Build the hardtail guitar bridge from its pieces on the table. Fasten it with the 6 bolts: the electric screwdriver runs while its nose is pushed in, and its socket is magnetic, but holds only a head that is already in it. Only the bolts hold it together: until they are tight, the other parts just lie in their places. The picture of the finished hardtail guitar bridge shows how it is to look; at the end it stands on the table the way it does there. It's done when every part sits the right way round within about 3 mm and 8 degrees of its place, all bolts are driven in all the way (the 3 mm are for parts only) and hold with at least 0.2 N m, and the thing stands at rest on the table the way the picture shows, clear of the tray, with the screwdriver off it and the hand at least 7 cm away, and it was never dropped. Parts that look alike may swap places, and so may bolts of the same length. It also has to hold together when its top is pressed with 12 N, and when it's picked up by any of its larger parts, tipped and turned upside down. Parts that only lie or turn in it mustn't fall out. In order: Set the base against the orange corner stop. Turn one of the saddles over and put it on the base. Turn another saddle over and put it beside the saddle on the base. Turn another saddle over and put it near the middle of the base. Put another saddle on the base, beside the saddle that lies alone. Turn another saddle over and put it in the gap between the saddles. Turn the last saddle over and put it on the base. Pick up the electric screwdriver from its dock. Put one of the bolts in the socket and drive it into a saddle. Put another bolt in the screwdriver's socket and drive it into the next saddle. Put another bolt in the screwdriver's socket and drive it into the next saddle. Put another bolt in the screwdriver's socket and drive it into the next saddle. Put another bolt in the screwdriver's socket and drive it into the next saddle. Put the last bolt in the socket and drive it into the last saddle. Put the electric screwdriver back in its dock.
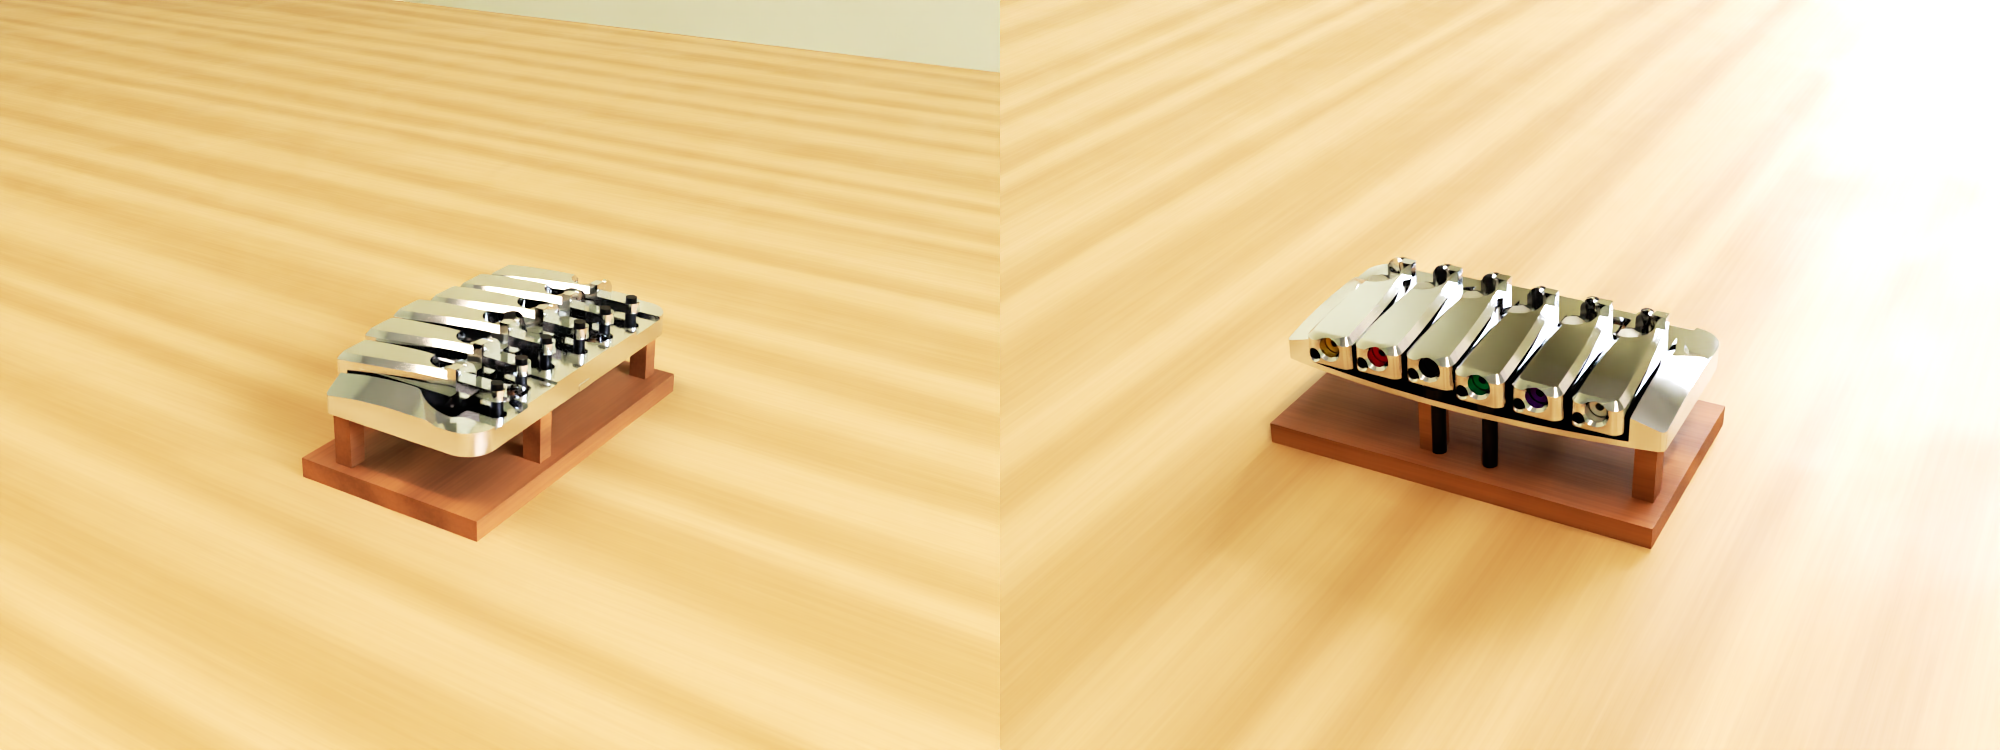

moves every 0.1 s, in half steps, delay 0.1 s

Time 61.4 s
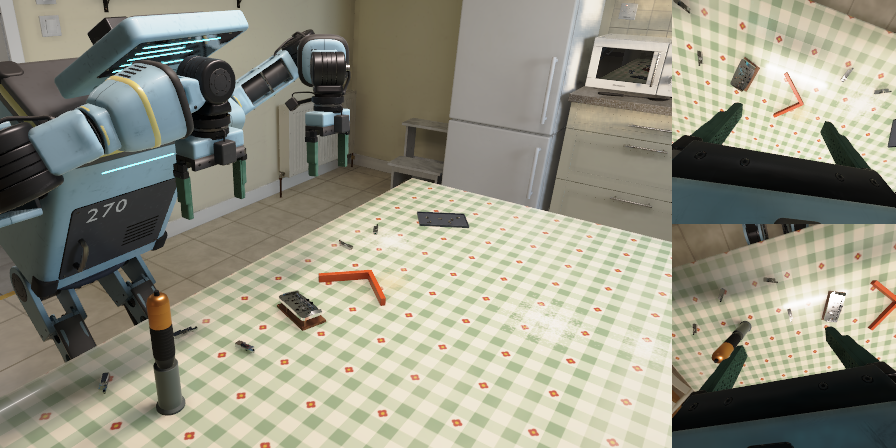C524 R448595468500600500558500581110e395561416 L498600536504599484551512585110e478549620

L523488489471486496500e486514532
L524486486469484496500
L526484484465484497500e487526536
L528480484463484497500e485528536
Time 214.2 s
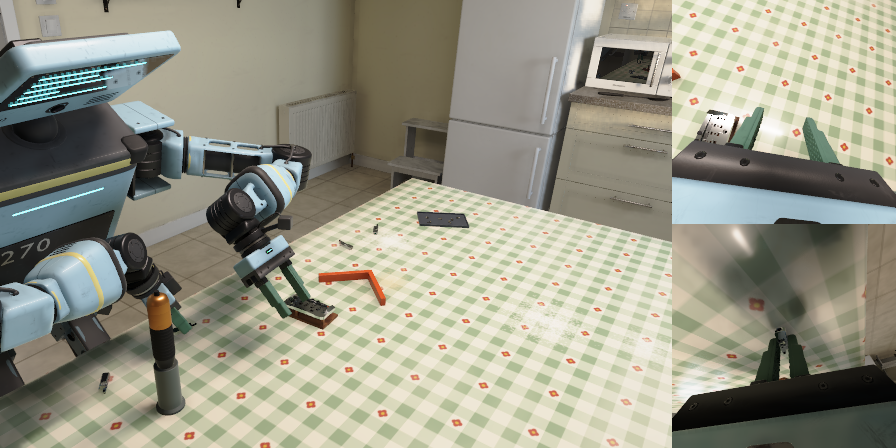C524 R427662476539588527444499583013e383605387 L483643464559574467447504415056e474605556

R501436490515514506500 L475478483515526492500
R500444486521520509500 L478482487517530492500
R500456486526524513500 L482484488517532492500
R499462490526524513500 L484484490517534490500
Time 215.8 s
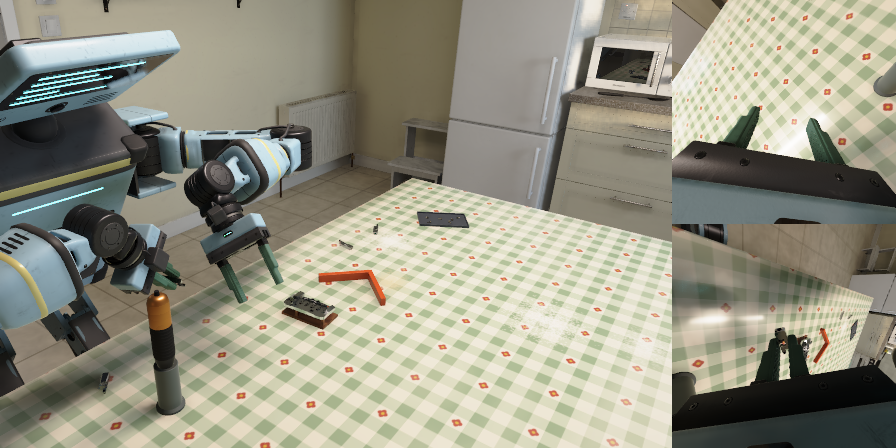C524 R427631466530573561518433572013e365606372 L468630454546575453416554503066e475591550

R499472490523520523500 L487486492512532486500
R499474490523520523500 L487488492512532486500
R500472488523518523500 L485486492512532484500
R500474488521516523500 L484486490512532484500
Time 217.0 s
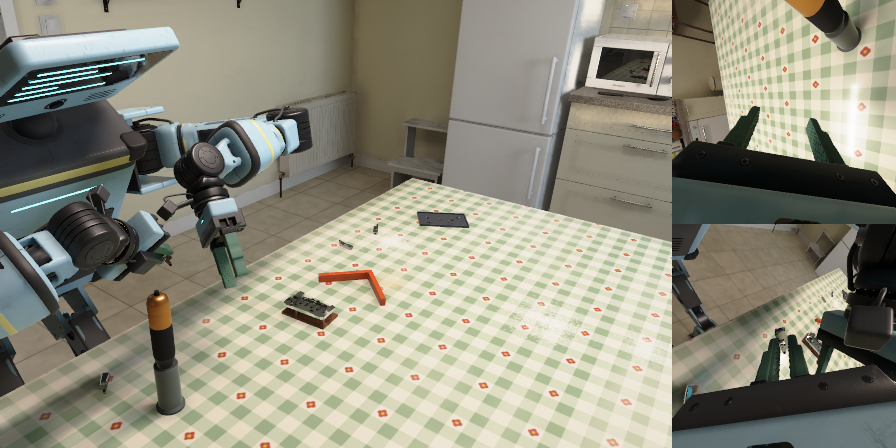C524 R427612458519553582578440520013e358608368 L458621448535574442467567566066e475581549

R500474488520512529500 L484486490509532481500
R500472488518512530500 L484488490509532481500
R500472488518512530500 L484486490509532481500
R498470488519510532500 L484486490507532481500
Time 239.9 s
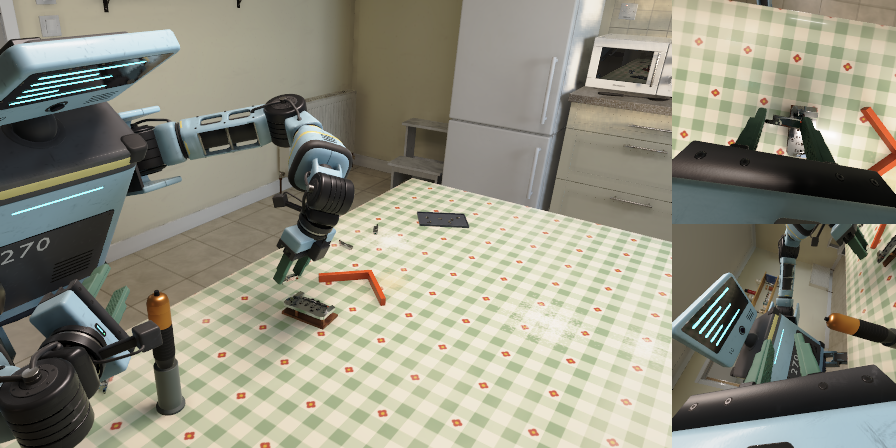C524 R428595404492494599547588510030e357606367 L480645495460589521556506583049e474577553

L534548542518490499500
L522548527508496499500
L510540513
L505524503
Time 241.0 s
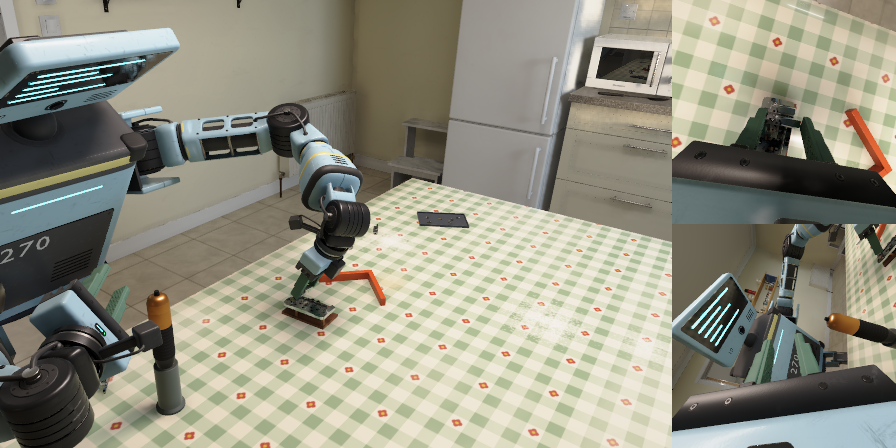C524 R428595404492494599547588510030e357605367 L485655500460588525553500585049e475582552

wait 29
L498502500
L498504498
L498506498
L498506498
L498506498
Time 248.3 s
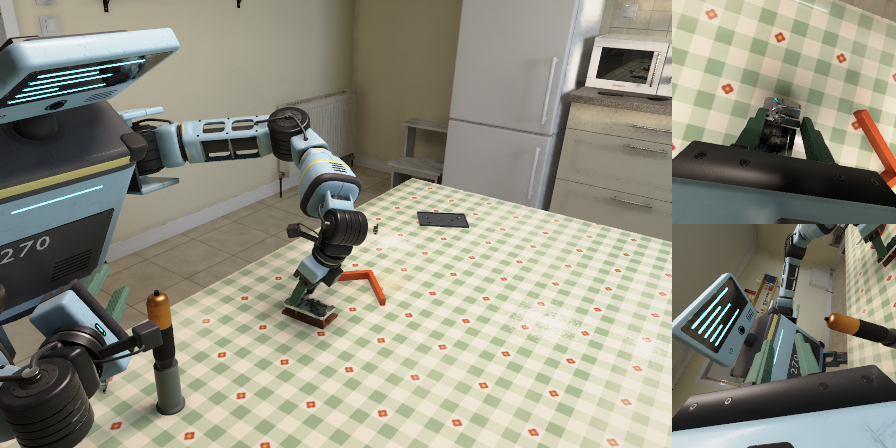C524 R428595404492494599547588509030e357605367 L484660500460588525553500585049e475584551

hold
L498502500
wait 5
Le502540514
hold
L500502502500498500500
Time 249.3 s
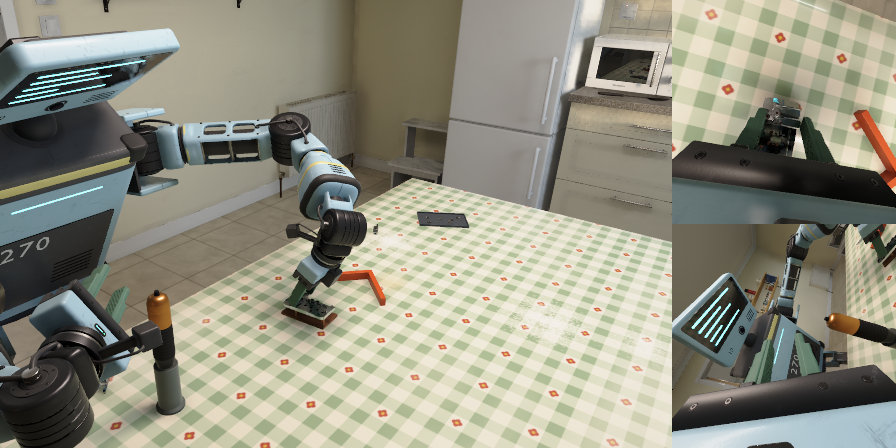C524 R428595404492494599547588510030e357606367 L483660500460588525553500585049e475589553

hold
L500500502500500500514
L500500502500500500508
hold
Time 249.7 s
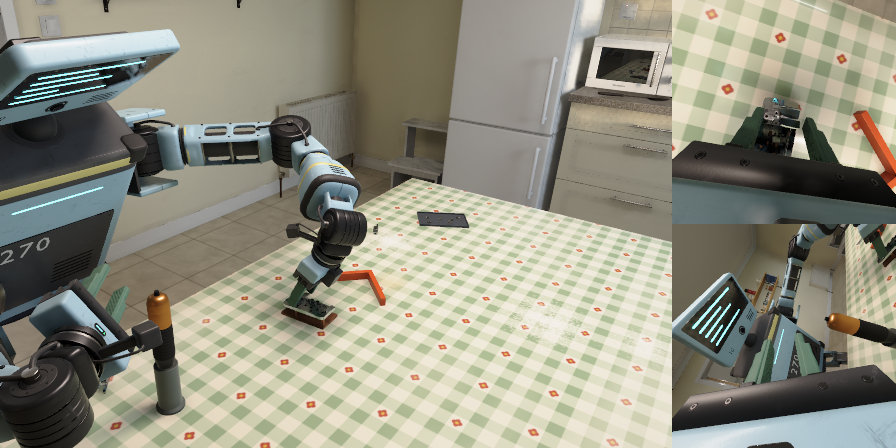C524 R428595404492494599547588509030e357606367 L483660500460588525553500585057e475589553

hold
hold
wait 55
R498504500 L500498500
R492512499498500498500 L500490500
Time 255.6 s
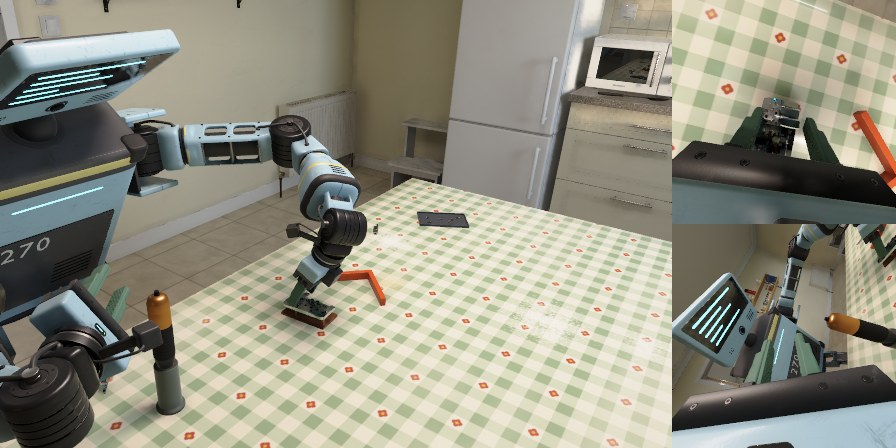C524 R427596404492494599547588509030e357606367 L483660500460588525553500585057e475589553

R486522500493502493500 L500478500
R484528500486504488500 L500460500
R484530500481504482500 L500448500
R486530498477504477500 L500444500
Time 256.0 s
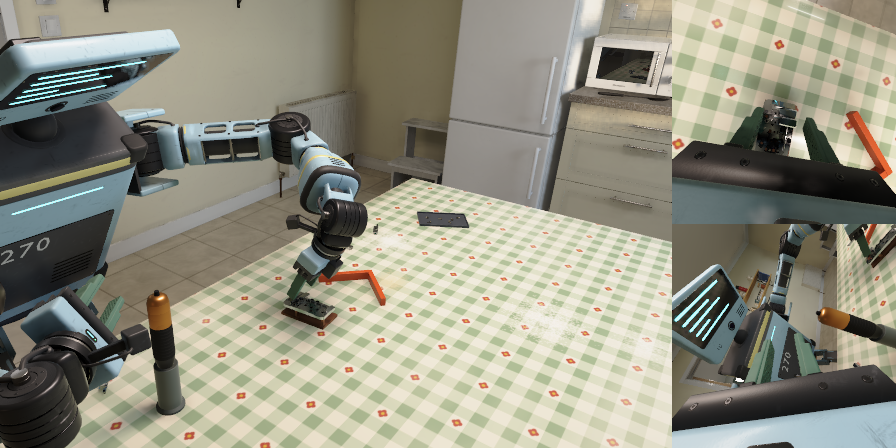C524 R424602404494506600557582499030e352607365 L484651500460589524553500585057e475586555

R486530498472502476500 L498450500
R486530498470502476500 L500464500
R486528500470500476500 L500480500
R488528498472500476500e474484489 L500492500
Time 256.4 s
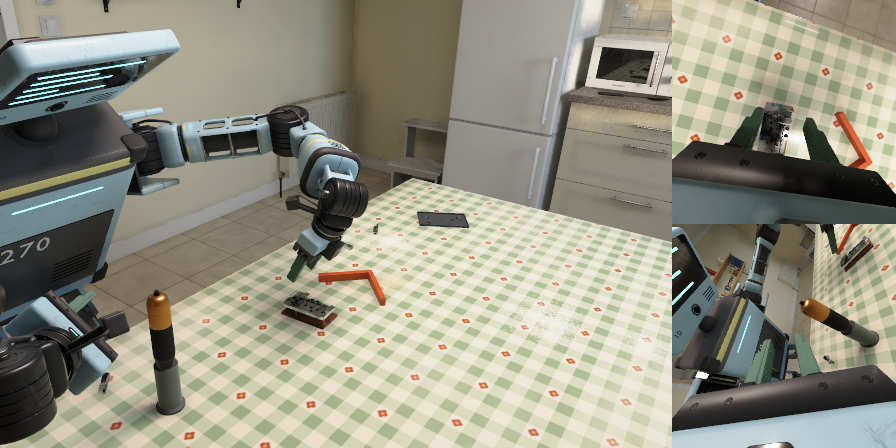C524 R421608403498527596571568482030e347605362 L483644500460588524553500585057e474583556

R487526496472498476500 L500498500
R486526498470498476500
R486528498470496476500
R488528498471494478500
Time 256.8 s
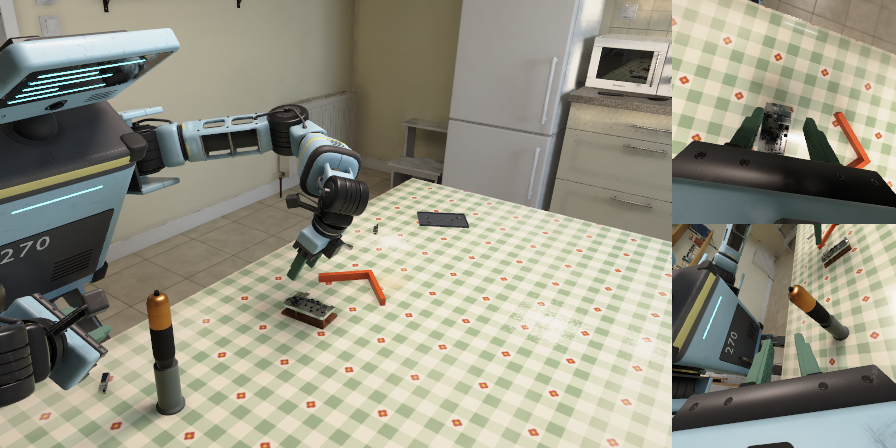C524 R418613403503545589581551472030e341602360 L483644500460588525553500585057e474583556

R488528498469494478500
R487526496469494478500
R485526494469492480500
R487526494469490480500
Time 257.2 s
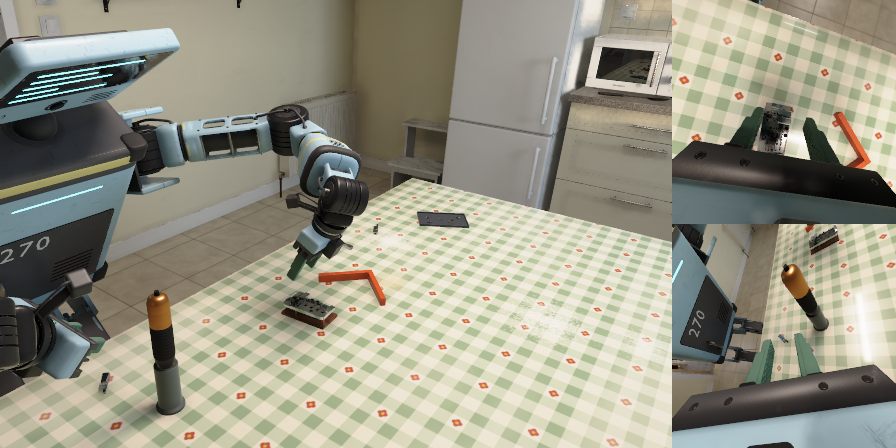C524 R415619402507563577589530467030e336601359 L483644500460588525553500585057e474583556

R487526494469488482500
R487526494469488482500
R487526494469488484500e479486497
R487526494469488484500
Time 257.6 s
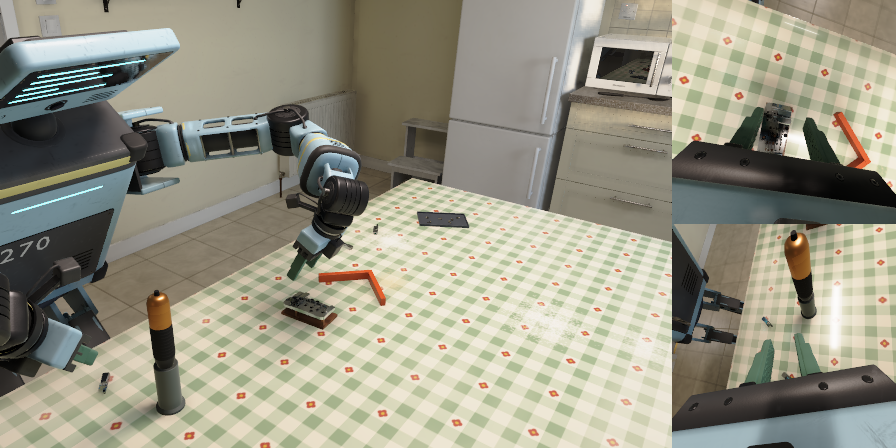C524 R413625401511578562595510471030e332599358 L483644500460588524553500585057e474582556

R487524494468486484500
R487526494468486486500
R489522493468486488500
R489522493468484488500
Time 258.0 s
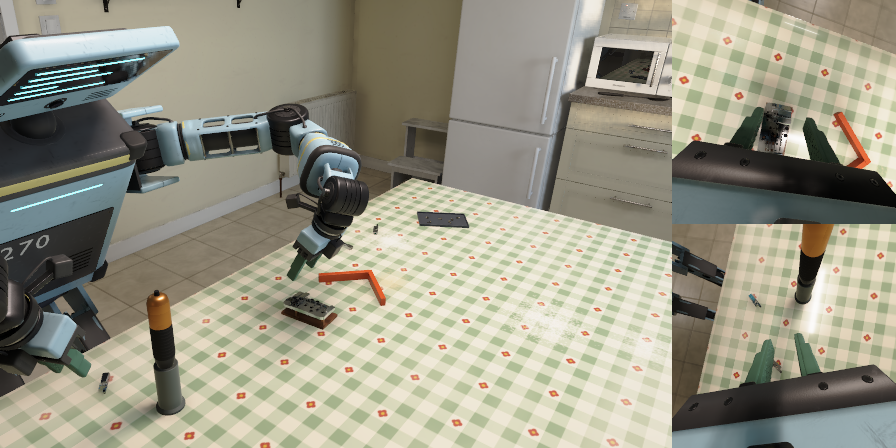C524 R410630399515589543598493480030e328597358 L483644500460588525553500585057e474582555

R489522493466484491500
R487522492467484493500
R487522492467482493500
R487522492467482493500
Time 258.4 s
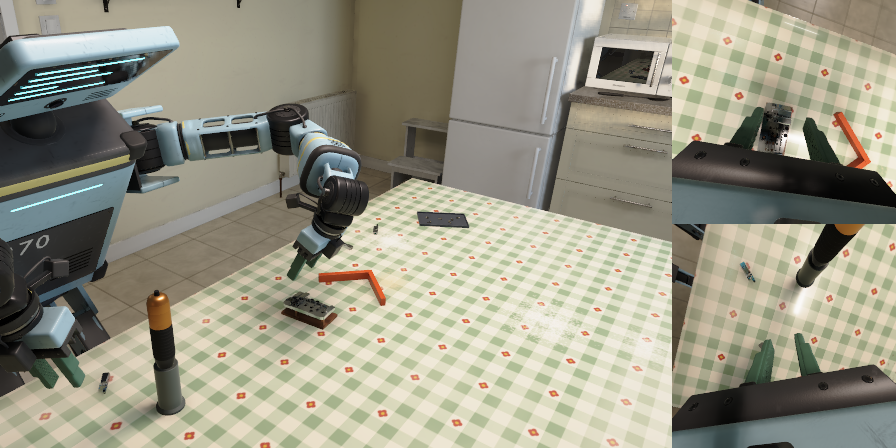C524 R407635398517596522599483496030e327596357 L483644500460588525553500585057e474582555

R485522492467484495500
R485522492467484497500
R487520494467482499500
R487520494467482499500
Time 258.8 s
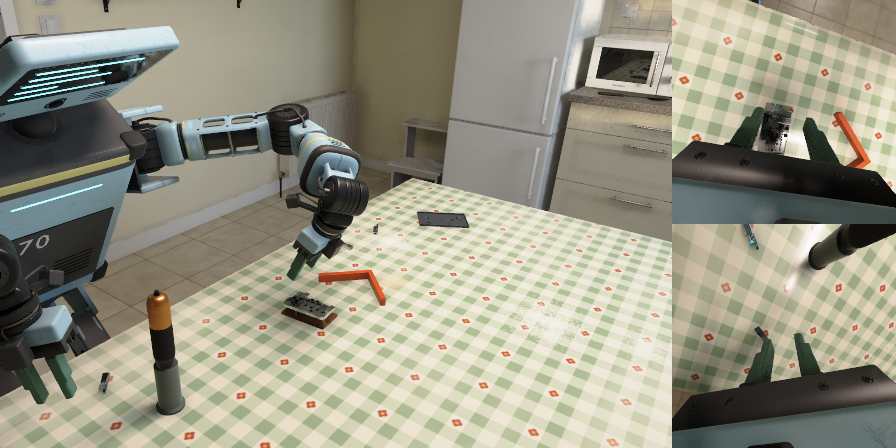C524 R404640396519598500597481514030e328596357 L483644500460588525553500585057e474582555

R487518494468482500500e510492501
R485518492466482503500
R487518492466484503500
R485520494466484505500
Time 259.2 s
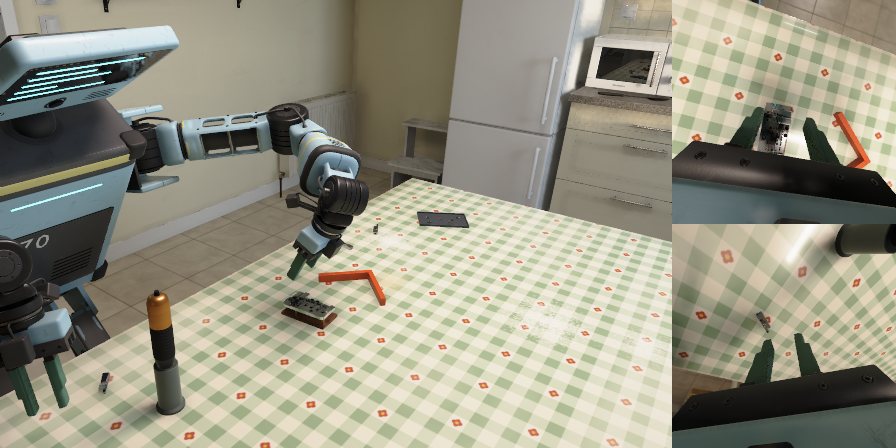C524 R401644394520595475594488532030e330595358 L483644500460588525553500585057e474582555

R483522494468484504500
R483524494472486504500
R481524495477490505500
R482522499486494504500
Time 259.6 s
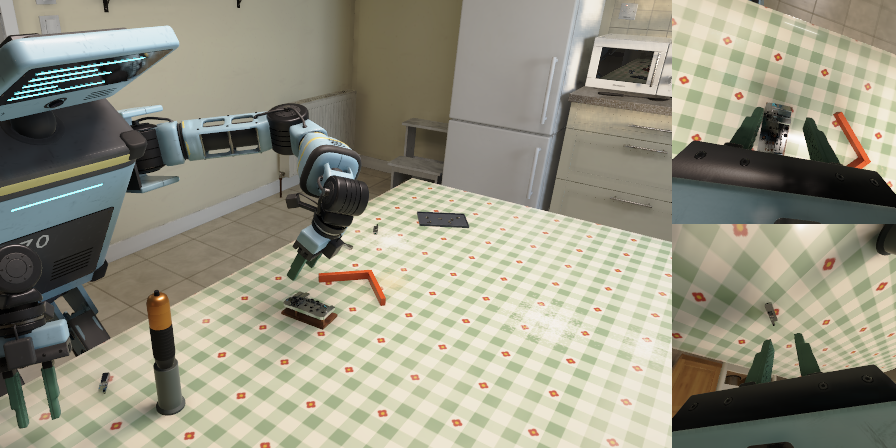C524 R397649393521589459591499542030e334597358 L483644500460588525553500585057e474582555

R486516502494496503500
R492508501
hold
R500502500
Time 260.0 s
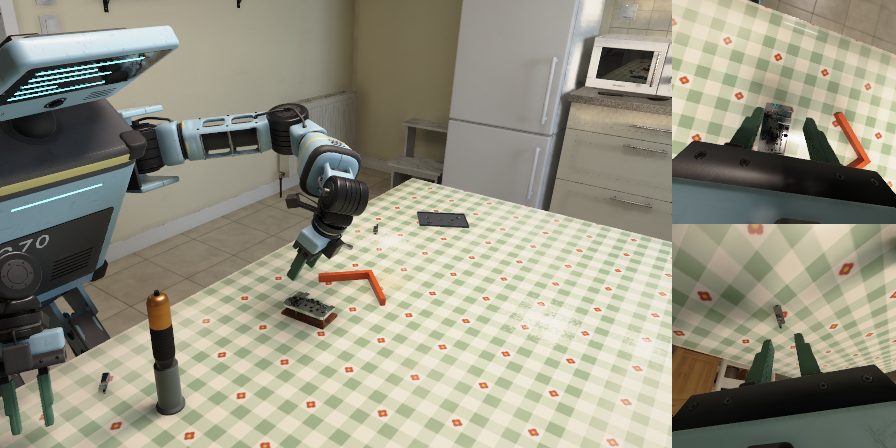C524 R396651394520589458590500543030e334598358 L483644500460588525553500585057e474582555

hold
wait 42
R500502498
R499512496
R501526492
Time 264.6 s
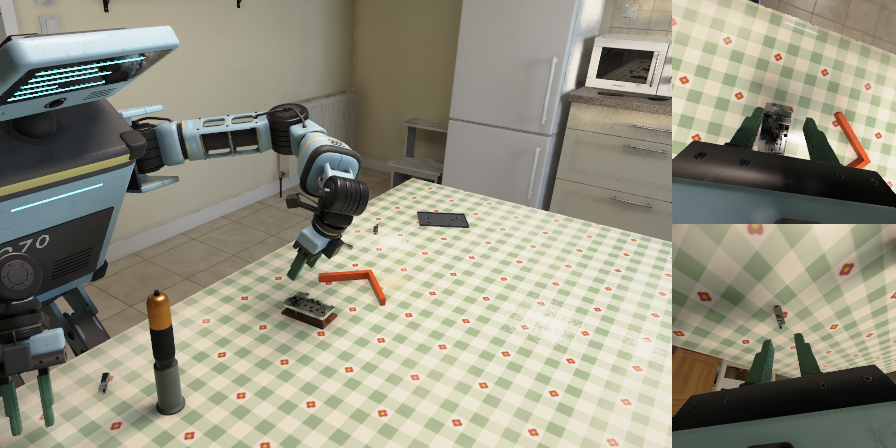C524 R396652393520589458590500543030e333599358 L483644500460588524553500585057e474582555

R502544486498502498500
R502556486500504498500
R500556488500502500500
R503546492e500516500
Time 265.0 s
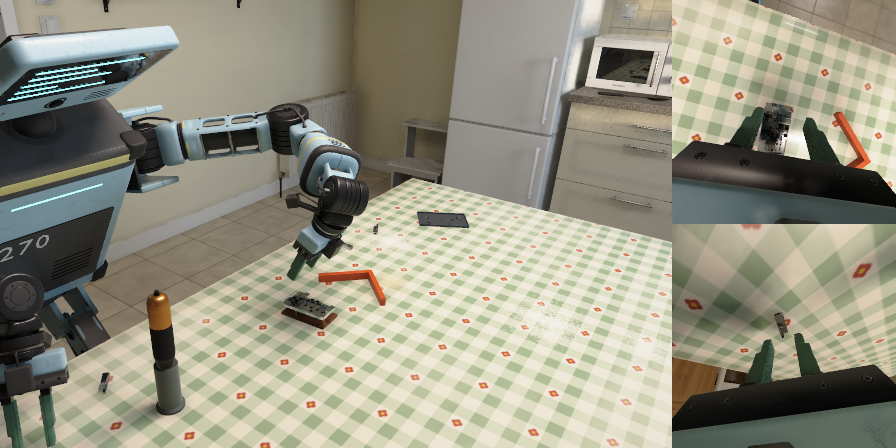C524 R396663390520588457591500542030e332604359 L483644500460588525553500585057e474582555

R503532495500500500500
R504516497
R500506498
hold
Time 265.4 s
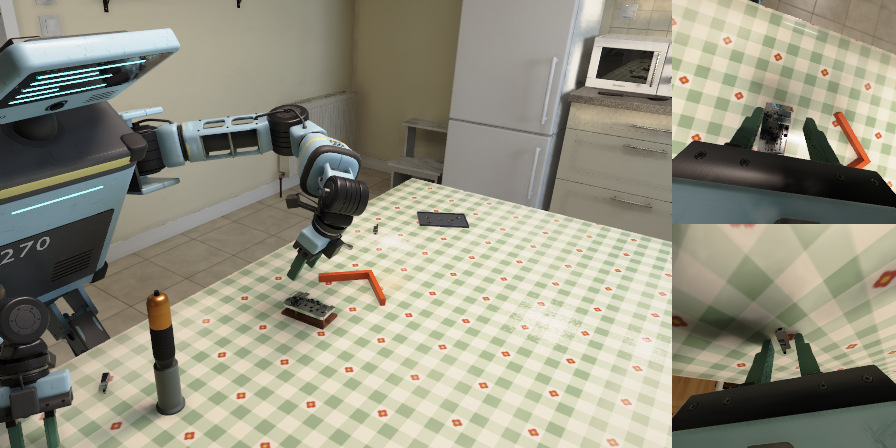C524 R397667390520588457591500542030e332606359 L484644500460588524553500585057e474583556

hold
R500500500500500500479
hold
hold
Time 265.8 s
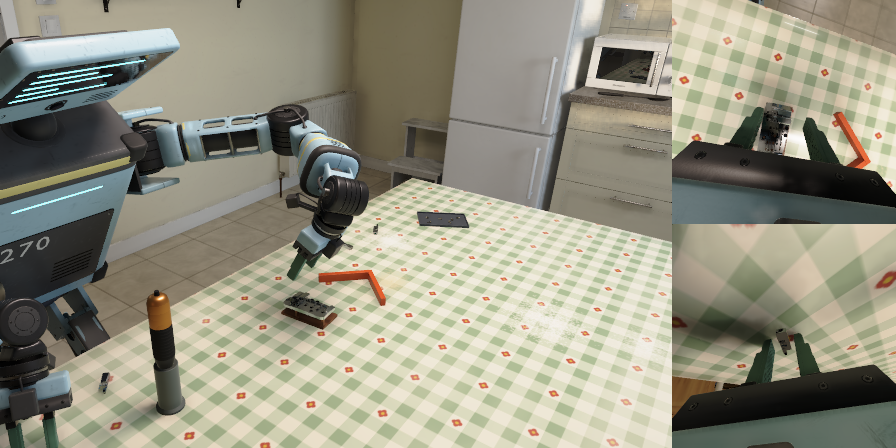C524 R397667390520588457591500542013e332606359 L483644500460588524553500585057e474583556

hold
hold
hold
R500500500500500500506
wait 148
R500490502
R502478502
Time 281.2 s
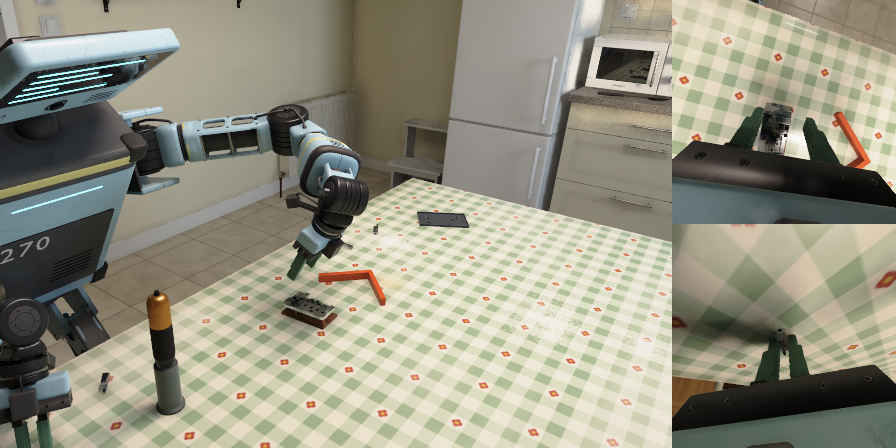C524 R396667390520588457591500542013e332605359 L483644500460588525553500585057e474583556

R505458503504502499500
R507442507508504499500
R512442510518510496500
R514456512527514494500
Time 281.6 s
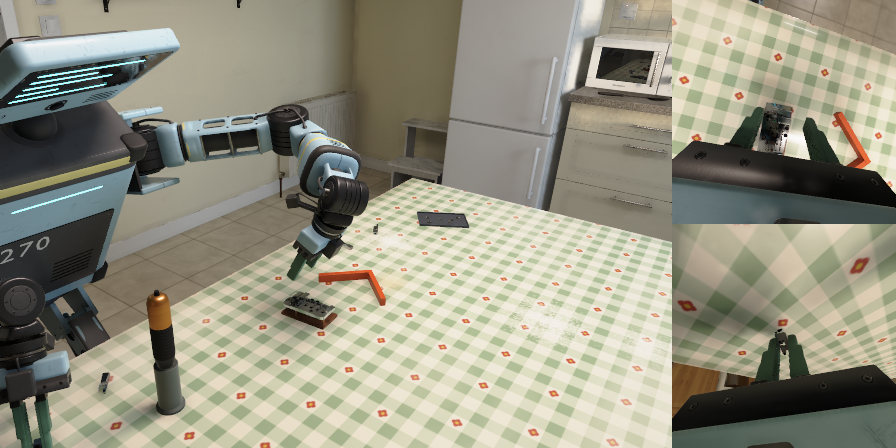C524 R398656391520591463592496538013e331601358 L483644500460588524553500585057e474583556

R514468514534516495500
R512474514534516495500
R510476515532516496500
R512478514532516498500
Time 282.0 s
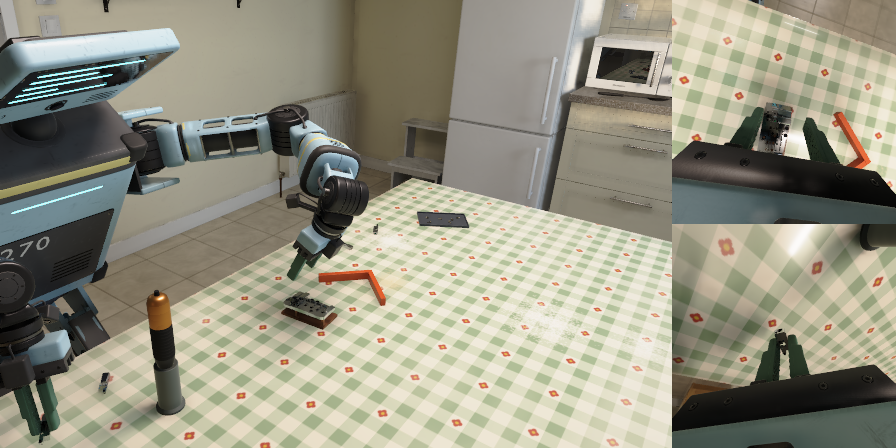C524 R401650394519597484596485524013e327599357 L483644500460588525553500585057e474583556

R512478514534518499500 L493494495
R512480514535518501500e492492499 L486488486498502500500
R514480516533516501500 L473478469492506501500
R514478516533516501500 L464472457484510500510
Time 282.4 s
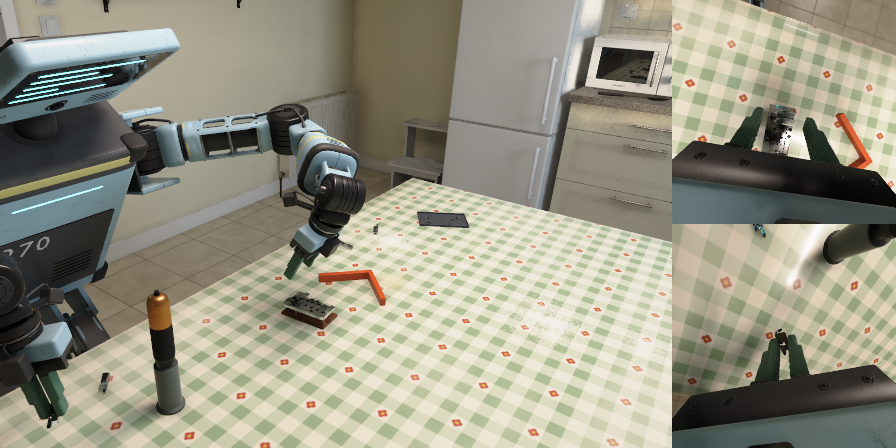C524 R404644398518598508598482505013e326598357 L479640495461589522555504583059e474582555

R514478516533518503500 L461470455476516499500e498484500
R514478514533518505500 L462470459472520500500
R514478516531516508500 L466472460470522500500
R514478516531516508500 L468474460467522499500
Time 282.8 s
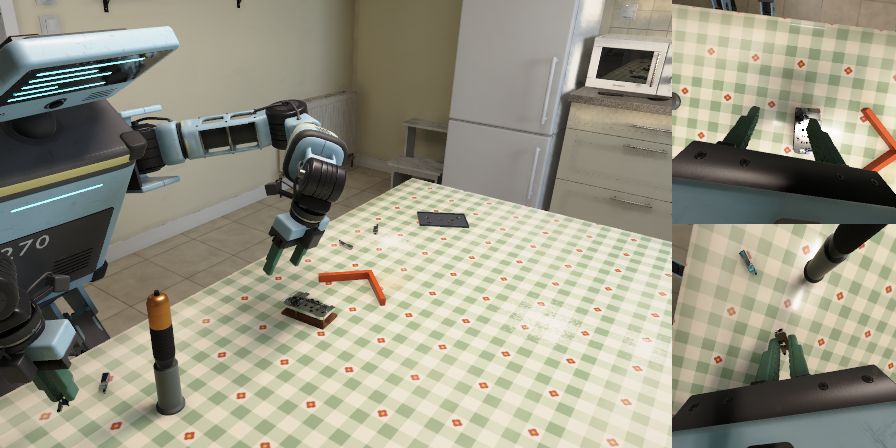C524 R406640401516595527599486490013e326598357 L472635487464593510566518573067e474579556

R514476514531516508500 L470472460467522497500
R512476514532516510500 L470472462469522496500
R512474514532516512500 L468472462471522494500
R514474514532514514500 L470472462471522492500e497492506
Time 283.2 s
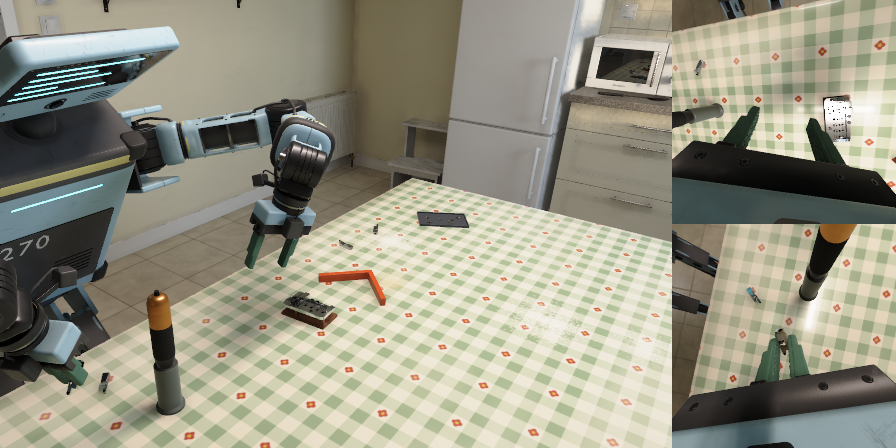C524 R410634404513586550597500475013e328599358 L465628477468595493579531553067e473579558

R514474514532514514500 L470472462471522492500
R514474514530514514500 L469472464470522490500
R514472514530512514500e515500504 L471470464470522488500
R512474514531510516500 L473474463472524488500
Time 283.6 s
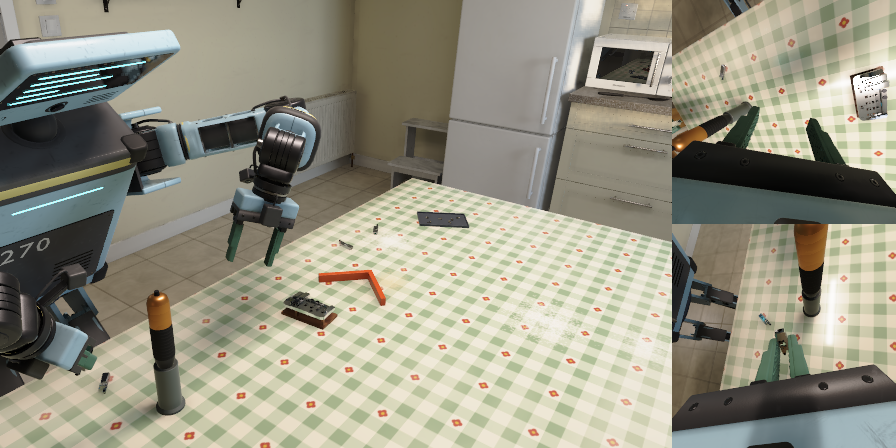C524 R413628407510573567593517468013e332601358 L459622469474594477589533531067e473577559

R512474514531510518500 L472474461472524488500
R514476514531510520500 L470474460472522486500
R514472514531510520500 L470470462471520484500
R514472514529508520500 L470470462473520484500
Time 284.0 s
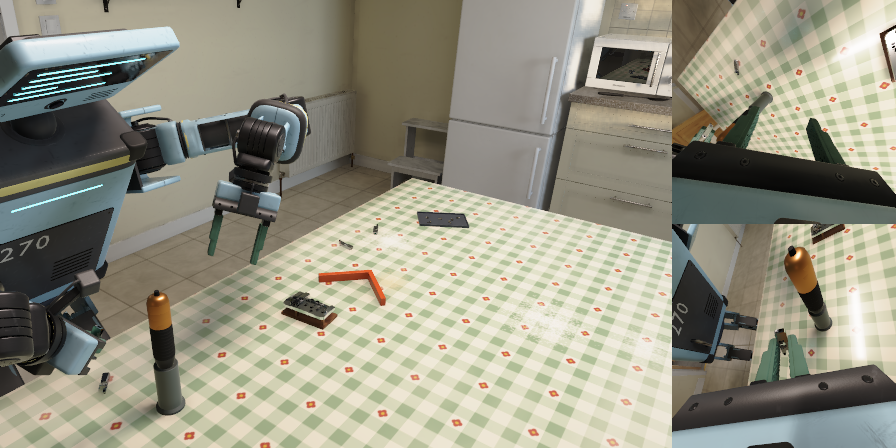C524 R415623410506560580587536467013e336603359 L453617462479591464595527512067e473577558

R514472512529508520500 L469470464473522482500
R514472510529506520500 L469472466473522482500e499488494
R512472512529506522500 L469472466475520481500
R514474512529504522500 L469472464475518479500
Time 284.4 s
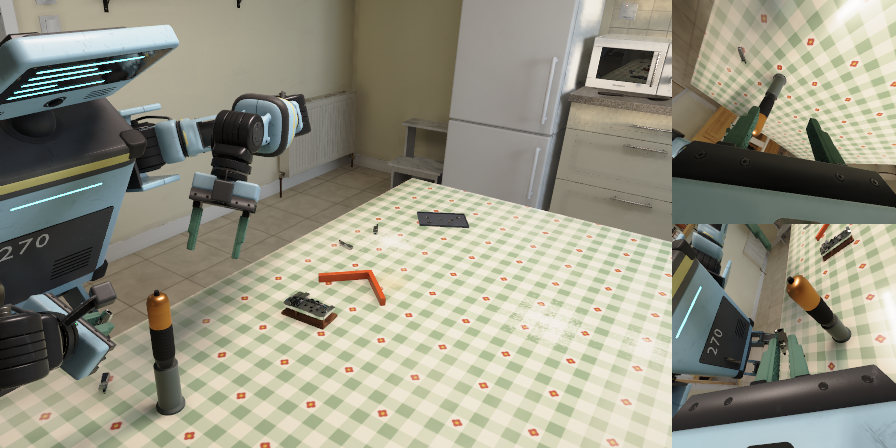C524 R418617413502541591578556473013e340604361 L447610454484585450599514492067e473574556

R514476512529502522500 L468474462477518477500
R514468510529502522500 L470470460476518475500
R512470510528500524500 L468470462476518475500
R511472509528500524500 L468468462476518475500e495482478
